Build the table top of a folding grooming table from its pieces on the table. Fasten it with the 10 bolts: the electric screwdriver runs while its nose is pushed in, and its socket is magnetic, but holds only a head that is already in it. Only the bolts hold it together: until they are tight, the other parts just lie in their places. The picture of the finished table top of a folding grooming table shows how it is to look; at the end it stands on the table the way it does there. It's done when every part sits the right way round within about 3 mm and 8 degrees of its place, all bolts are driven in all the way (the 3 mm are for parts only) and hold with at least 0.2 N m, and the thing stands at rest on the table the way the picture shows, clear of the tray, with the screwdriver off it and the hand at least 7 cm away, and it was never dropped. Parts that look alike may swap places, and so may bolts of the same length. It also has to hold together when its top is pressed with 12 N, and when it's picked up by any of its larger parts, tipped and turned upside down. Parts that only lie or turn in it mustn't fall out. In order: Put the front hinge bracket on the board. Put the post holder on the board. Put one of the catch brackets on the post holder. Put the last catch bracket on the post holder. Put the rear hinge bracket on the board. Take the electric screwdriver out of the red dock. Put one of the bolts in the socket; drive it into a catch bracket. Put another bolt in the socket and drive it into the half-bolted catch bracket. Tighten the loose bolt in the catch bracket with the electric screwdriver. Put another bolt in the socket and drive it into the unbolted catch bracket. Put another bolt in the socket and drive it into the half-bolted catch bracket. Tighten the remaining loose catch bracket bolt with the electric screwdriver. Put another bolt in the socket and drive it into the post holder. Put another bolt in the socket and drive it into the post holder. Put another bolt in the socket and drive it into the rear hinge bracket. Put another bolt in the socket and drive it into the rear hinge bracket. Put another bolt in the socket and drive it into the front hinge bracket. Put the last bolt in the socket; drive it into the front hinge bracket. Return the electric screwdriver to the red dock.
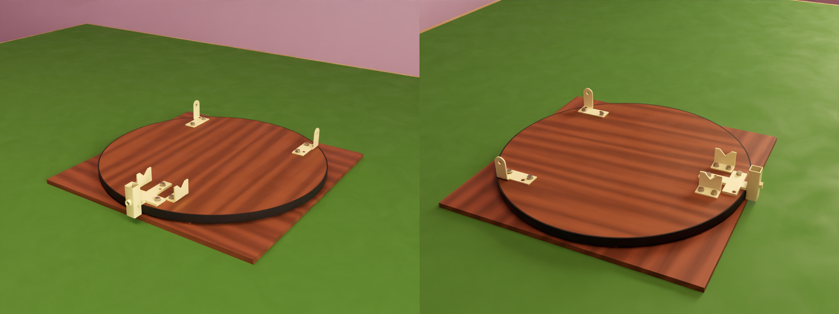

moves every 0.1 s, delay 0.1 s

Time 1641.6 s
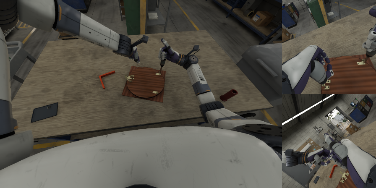C560 R526593370409490460462483591000t568594580i522535564m505532559r488529555l472536567e591613287 L499606373534594504513499401000t518462606i519443608m506457574r490460566l479461559e433511307

R500499500
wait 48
R500499500
hold
R500500500
R500501500
R500501500
R500501500
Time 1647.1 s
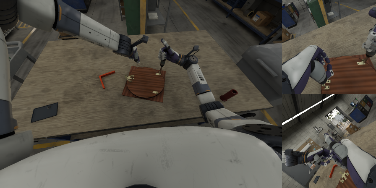C560 R526593370409490460462483591000t568594580i522535564m505532559r488529555l472536567e591613287 L499606373534594504513500401000t518462606i519443608m506457574r490460566l479461559e433511307

R500501499
R500501499
R500501500
hold
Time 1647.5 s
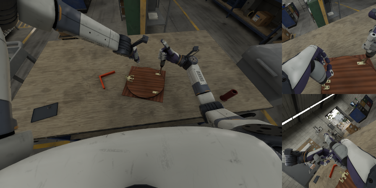C560 R526594370409490460462483591000t568594580i522535564m505532559r488529555l472536567e590613287 L499606373534594504513500401000t518462606i519443608m506457574r490460566l479461559e433511307

hold
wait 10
R500500500
R500502500
R500502499
